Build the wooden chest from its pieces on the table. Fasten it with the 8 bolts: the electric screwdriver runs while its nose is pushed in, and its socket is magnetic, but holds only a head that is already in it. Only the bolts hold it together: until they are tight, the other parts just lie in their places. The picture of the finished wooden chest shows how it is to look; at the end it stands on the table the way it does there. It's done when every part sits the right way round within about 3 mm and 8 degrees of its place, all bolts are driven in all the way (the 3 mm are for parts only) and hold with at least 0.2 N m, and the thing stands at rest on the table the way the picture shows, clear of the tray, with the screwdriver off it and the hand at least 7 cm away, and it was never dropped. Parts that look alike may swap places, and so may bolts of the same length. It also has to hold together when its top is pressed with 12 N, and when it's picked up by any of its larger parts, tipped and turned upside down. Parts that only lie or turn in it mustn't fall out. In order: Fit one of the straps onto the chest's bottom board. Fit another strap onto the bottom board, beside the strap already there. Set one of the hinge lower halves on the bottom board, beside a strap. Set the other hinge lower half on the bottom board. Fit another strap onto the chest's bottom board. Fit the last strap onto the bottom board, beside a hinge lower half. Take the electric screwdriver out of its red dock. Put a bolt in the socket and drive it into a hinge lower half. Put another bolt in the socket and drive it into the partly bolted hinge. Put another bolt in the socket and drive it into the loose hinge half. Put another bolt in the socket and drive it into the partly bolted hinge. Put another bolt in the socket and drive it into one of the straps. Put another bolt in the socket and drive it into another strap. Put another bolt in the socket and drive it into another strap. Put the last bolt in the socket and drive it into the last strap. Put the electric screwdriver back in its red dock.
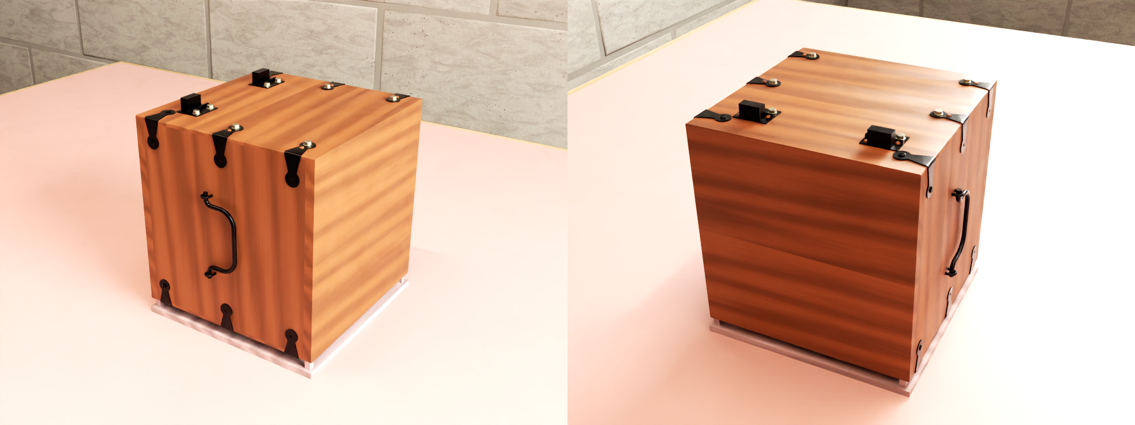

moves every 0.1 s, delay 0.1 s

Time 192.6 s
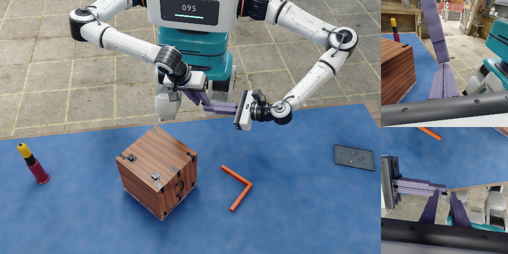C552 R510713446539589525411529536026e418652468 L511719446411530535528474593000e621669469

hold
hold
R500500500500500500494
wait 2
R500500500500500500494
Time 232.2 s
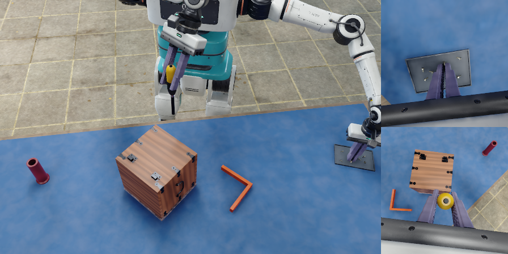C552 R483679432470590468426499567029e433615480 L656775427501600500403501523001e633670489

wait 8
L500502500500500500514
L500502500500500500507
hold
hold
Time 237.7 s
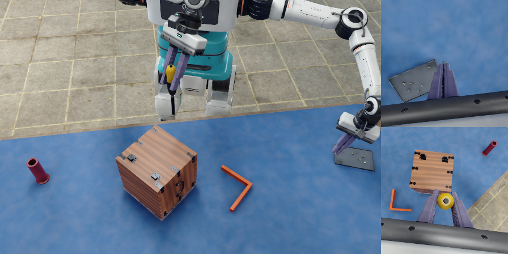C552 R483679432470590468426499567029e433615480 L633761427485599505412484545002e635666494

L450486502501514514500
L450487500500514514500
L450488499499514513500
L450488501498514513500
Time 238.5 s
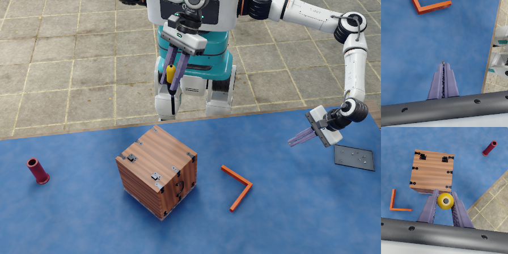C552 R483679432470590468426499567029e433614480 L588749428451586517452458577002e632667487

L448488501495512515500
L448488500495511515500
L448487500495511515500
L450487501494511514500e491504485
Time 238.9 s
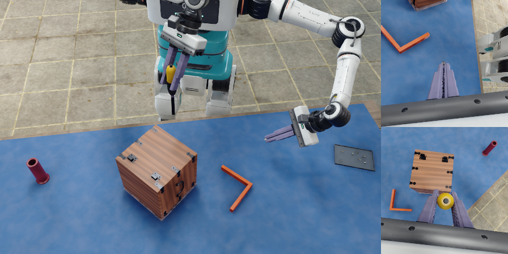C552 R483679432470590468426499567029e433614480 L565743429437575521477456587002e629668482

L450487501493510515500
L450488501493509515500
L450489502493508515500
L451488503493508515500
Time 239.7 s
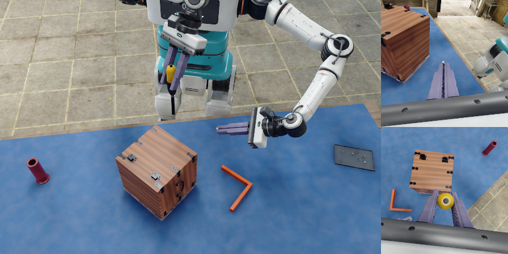C552 R483679432470590468426499567029e433614480 L520731430416547529519475595002e618676468

L452486503492505514500
L452487503492504514500
L455487505494503511500e481512488
L461488505496502508500
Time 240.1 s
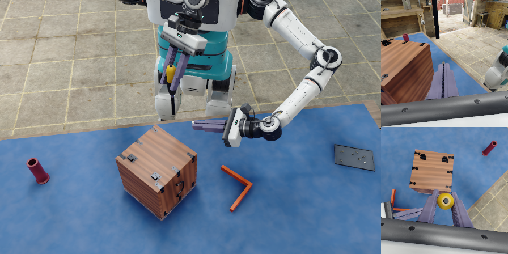C552 R483679432470590468426499567029e433614480 L499725432411532531531493595002e609683462

L472490504497501505500
L484495503
L493498502
L496499501
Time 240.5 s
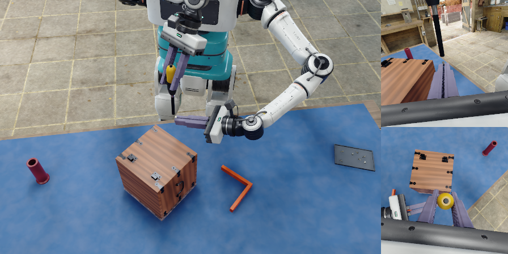C552 R483679432470590468426499567029e433615481 L486721434409526532533500594002e603686458

hold
hold
hold
hold
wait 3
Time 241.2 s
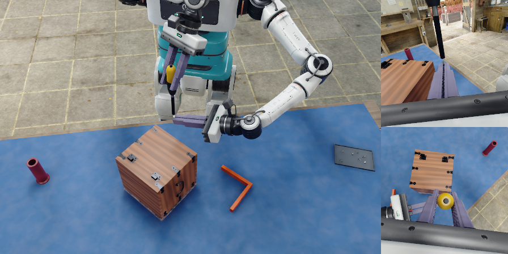C552 R483679432470590468426499567029e433615481 L485721434409526532533500594002e603686458

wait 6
R500501500
R500502500
R500503500
R501504500
R501504500
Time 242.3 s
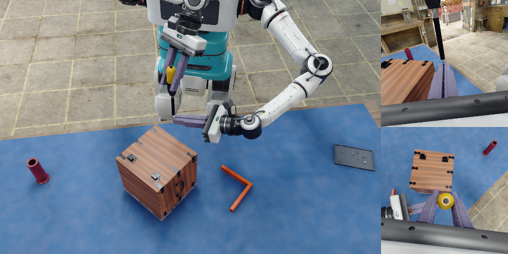C552 R483680432470590468426499567029e433615480 L485721434409526532533500594002e603686458

R500503500
R500502500
R501501500500498500500
R502502500500491500500
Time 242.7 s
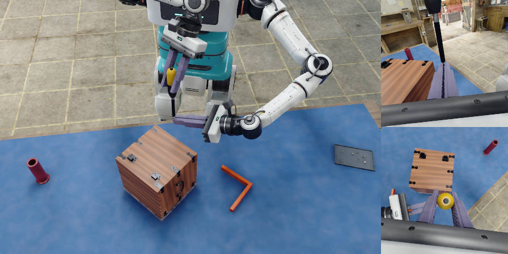C552 R483681432470590468426499567029e433616480 L485721434409526532533500594002e603686458

R503502500500485500500e487499503
R502501500500483500500
R501501500501482500500
R501501499501482500500
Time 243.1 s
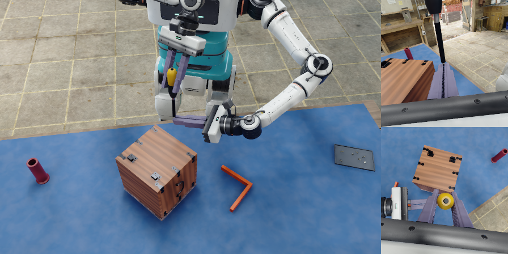C552 R484682432476589462414499551029e429615481 L485721434409527532533499594002e603686458

R501501498501482500500
R502501498501482500500 L500498500
R502501499500483500500
R502501501500483500500
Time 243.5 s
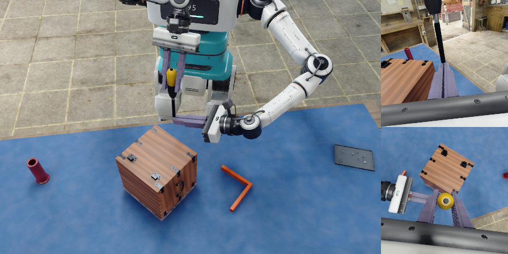C552 R485682431488590458403499525029e420618481 L485721434409527532533500594001e603686458

R502501501500482500500
R502501501500482500500
R501501500501482500500e484507503
R502501500501482501500
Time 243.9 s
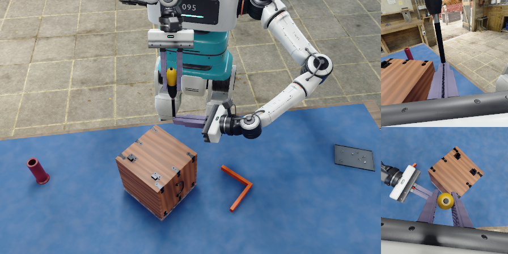C552 R485682431500589455400499498029e412621482 L485721434409527532533500594001e603686458

R502501500500482501500
R502501500500482501500
R502501500501483500500
R502501501500483500500
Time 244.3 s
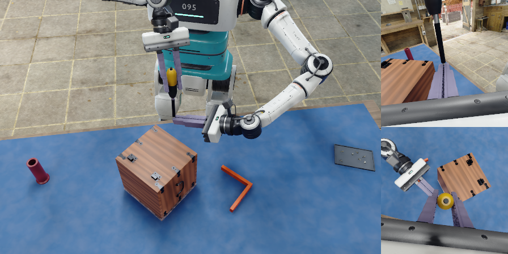C552 R486682431513590457405499470029e406625483 L485721434409527532533500594001e603686458

R501501502500482500500
R501501502500482501500
R501501501500485501500
R500501500501497501500
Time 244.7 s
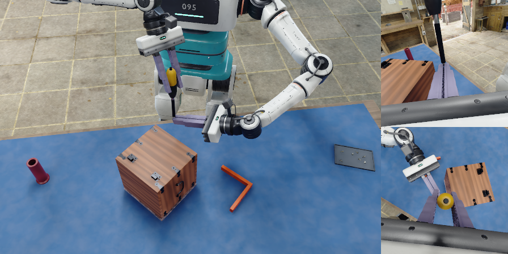C552 R487682432524589462416499445029e400631484 L485721434409527532533500594001e603686458

R499502499501508501500
R499502499500511501500
R499501500500509501500e506491501
hold
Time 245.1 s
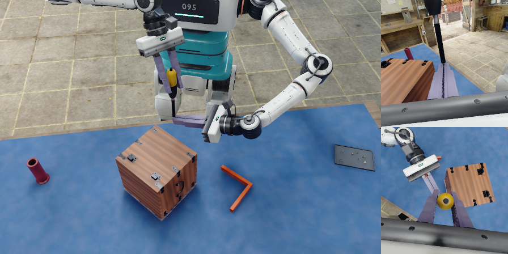C552 R487682431522590462414499449029e401631483 L485721434409527532533500594001e603686458

R499501500500502500500
hold
hold
R500501500500500501500
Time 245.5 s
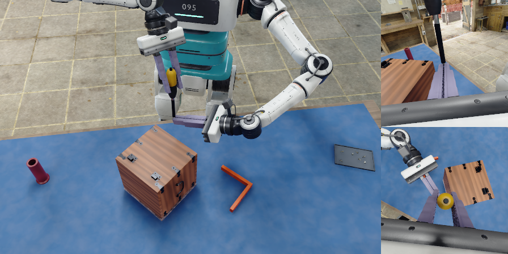C552 R487682431521590461412499453029e402629484 L485721434409527532533500594001e603686458

hold
hold
hold
R500500500500498501500
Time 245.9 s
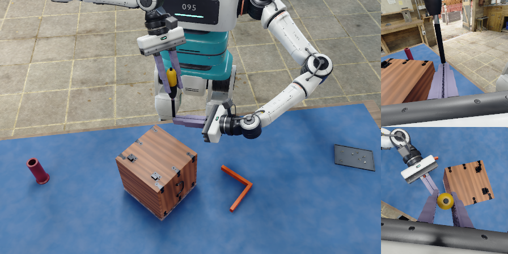C552 R487682431521590461412499452029e402629484 L485721434409527532533500594001e603686458

R501499501500494501500
R501498501500489500500
R501499501500484500500
R501499501500482500500
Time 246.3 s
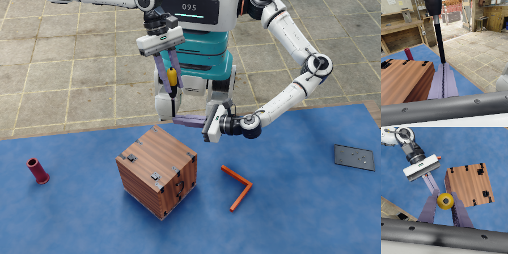C552 R487682432524590463417499444029e400631484 L485721434409526532533500594001e603686458

R502499501500483501500
R501498501500488501500
R500498501500495500500
hold
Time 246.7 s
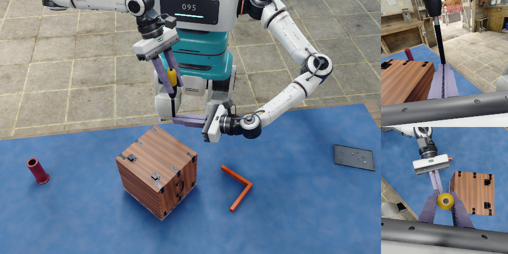C552 R488682432532590470433499426029e398636483 L485720434409526532533500594002e603686458

R500498500
hold
hold
hold
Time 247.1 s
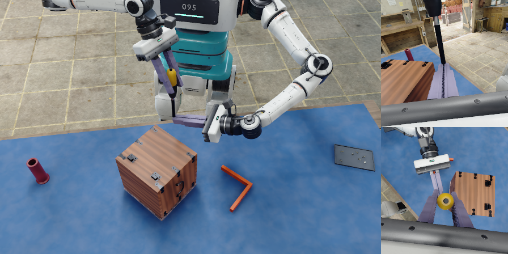C552 R488682432533590470433499425029e398636483 L485720434409526532533500594002e603686458

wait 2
R500499501
R499500501500503501500
R498500500500511501500
R498501499500518500500e507486502
R498500499500520500500
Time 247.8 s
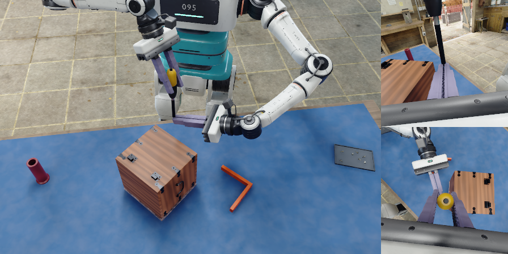C552 R487682432530590467428499431029e398635483 L485721434409526532533500594002e603686458

R497499499501520501500
R496499499501520501500
R496500499500520500500
R497500499500520501500
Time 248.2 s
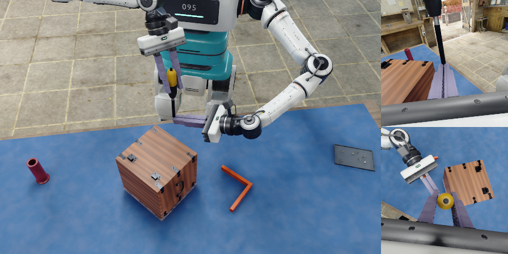C552 R487682431519590460410499456029e402628484 L485721434409526532533500594001e603686458

R498499500500520501500
R498499500500521501500
R498499501500521501500e519485499
R497499501500520500500
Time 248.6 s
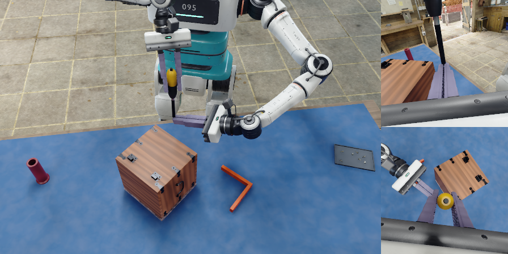C552 R486682431505590456401499487029e410623483 L485721434409526532533500594001e603686458

R497499501500520500500
R497500500501520500500
R498500500501520500500
R498499501500520500500
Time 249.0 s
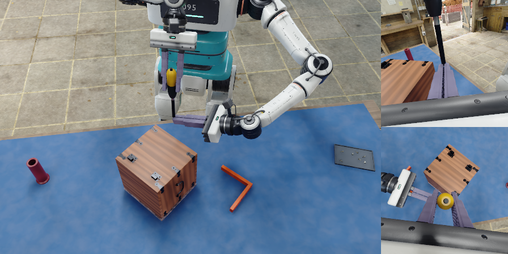C552 R485682431491590457402499518029e418619482 L485721434409526532533500594001e603686458

R498499502500520500500
R498499502500520500500
R498500502500520500500e519494499
R498500502500520500500
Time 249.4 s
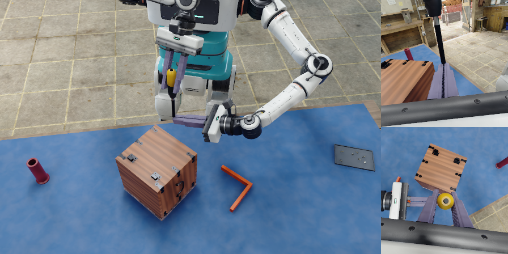C552 R484682431478590462412498548029e427616480 L485721434409526532533500594001e603686458

R499500502500514500500
R500500500500500500500
R501500499501490499500
R501500499501488499500
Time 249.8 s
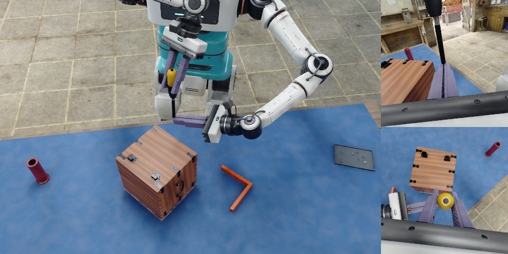C552 R484682432471590466422498562029e432615480 L485721434409526532533500594001e603686458

R501500500500491499500
hold
R501499500500499500500
hold
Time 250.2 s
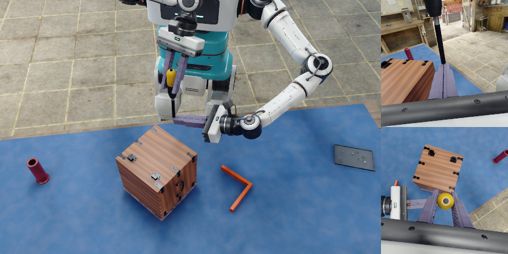C552 R484682431476590463415499552029e428616480 L485721434409526532533500594001e603686458

hold
R500500501
hold
hold
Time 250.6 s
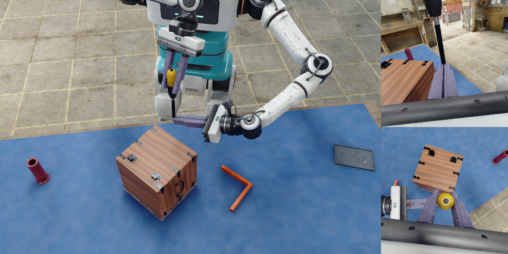C552 R484682431476590463415499552029e428616480 L485721434409526532533500594001e603686458

L500500500500500500515
L500500500500500500508
hold
hold
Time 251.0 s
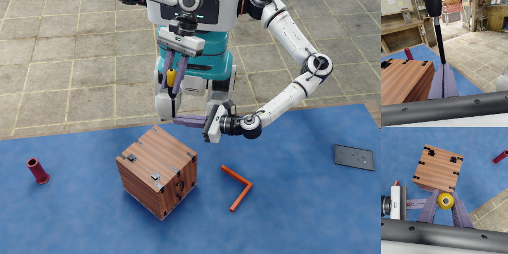C552 R484682431476590463415499552029e428616480 L485721434409526532533500594011e603686458

hold
hold
hold
hold
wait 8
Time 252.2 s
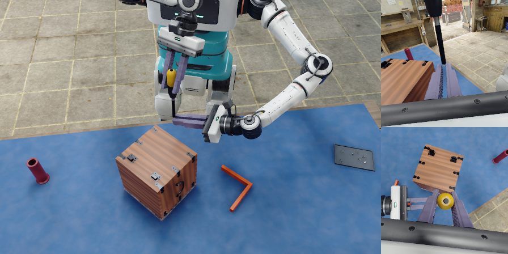C552 R484683431476590463415499552029e428616480 L485721434409526532533500594008e603686458

hold
hold
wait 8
R500498500 L501500499
R500495500 L503502498
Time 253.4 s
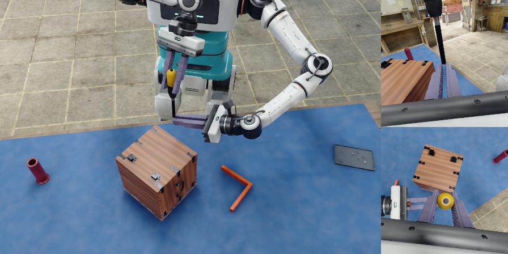C552 R484683431476590463415499552029e428616480 L485721434409526532533500594008e603686458

R499487495500498500500 L509505497
R498477485501494500500 L518509494
R497473472501490500500 L529511493499499498504
R496478461501486499500 L541513495498499494500
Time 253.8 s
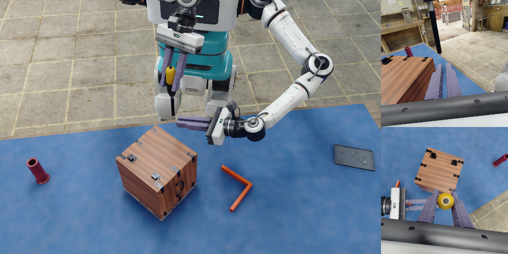C552 R483677428478590463412498548029e427615481 L489723433409526532533500594008e604686459

R495486454501484499500 L547513497498500492500e522485512
R495493450500483500500 L548513497498500491500
R495498449499482500500 L548512497497500490500
R495501450498481500500 L549511498497501490500
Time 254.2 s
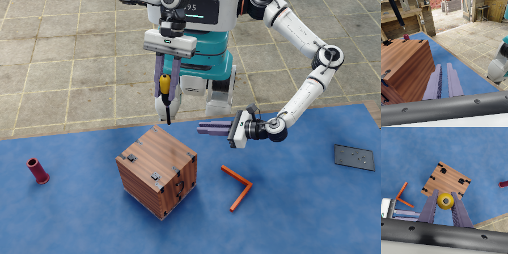C552 R481670409488591461404498527029e427620477 L509729431412537529531499595012e614681465

R494505451498482500500 L549510499498501490500
R495510453498483500500 L549510499497500489500
R496518457498484500500 L549510499497500489500
R496526465497486500500 L550510499497500489500
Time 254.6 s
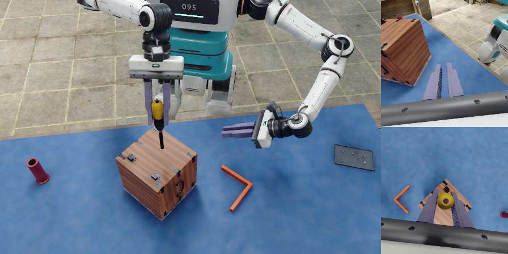C552 R478673387499591458400499499029e430629471 L531734430419552527531499595012e622676472

R497527476497490500500 L551511499497500489500e512488514
R499519489 L551511500497500489500
R501510497 L550510500497499489500
R501504500 L551511500497499489500
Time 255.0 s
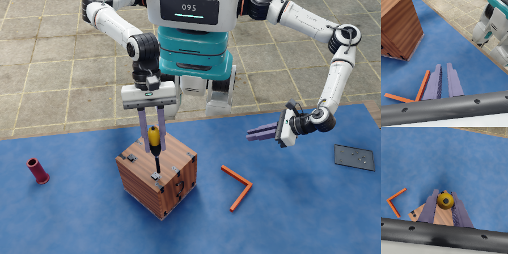C552 R476684376506590456401499485029e431638468 L553739430429566524530498595012e627672479

R501502500 L551510499497500489500
L551510499497500489500
L551509500496500489500
L552509500496500489500
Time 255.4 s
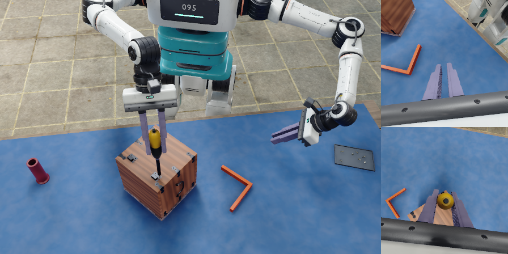C552 R477685376506590456401499485029e431639468 L576744429440578520529498596012e631669485

L552509499497499489500
L552511499497499488500
L552511499496499488500
L552510499496499489500
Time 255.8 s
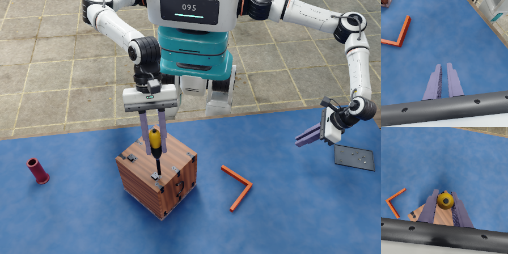C552 R477685376506590456401499485029e431639468 L599748429454588515528498596012e633668490

L551510499497500489500
L551512498497500488500
L550513498496499488500
L550513500496499489500
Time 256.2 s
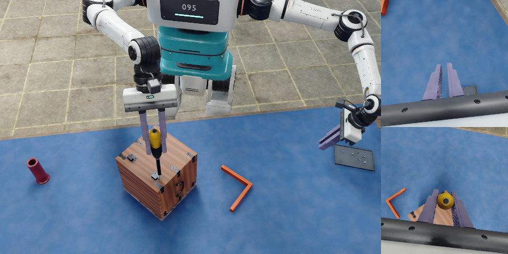C552 R477685376506590456401499485029e431639468 L622753429469595510527499596012e634668493

L551514500496499489500e501497501
L552514499496499488500
L551515499496499488500
L547520500496499489500
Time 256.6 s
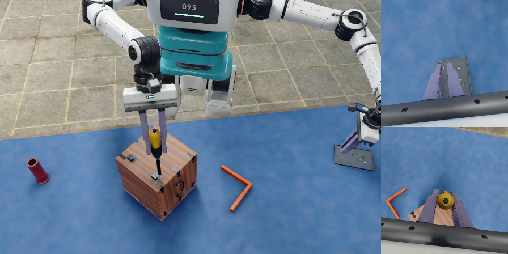C552 R477685376506590456401499485029e431638467 L645760428486599503525500597012e634667493

L538520499496500491500
L522518500498500495500
L508514500499500497500
L502509499
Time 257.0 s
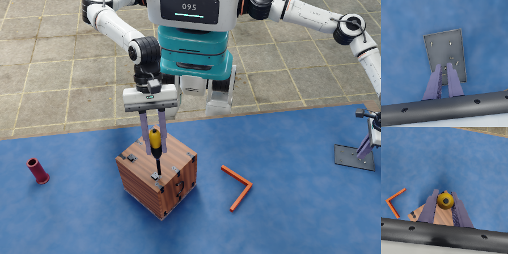C552 R477685376506590456401499485029e431639467 L661768428497600499524502597012e633670490

L500504500
L500501500
hold
hold
